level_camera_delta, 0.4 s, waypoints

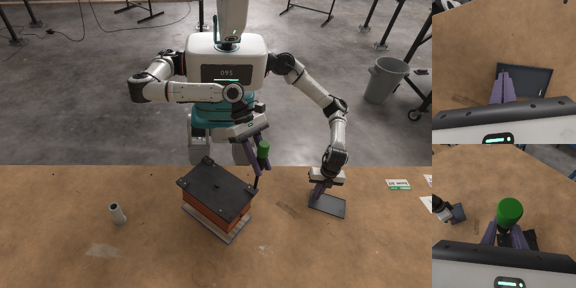R 162 675 536, 38 75 -54, -82 0 -58, 30. L 452 992 643, -1 100 0, 99 1 -12, 2. Base. Camera 1767, 1 72 69, 100 -2 0

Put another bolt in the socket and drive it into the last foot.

R500504500500500500471 L500504500500500501498 B500500500
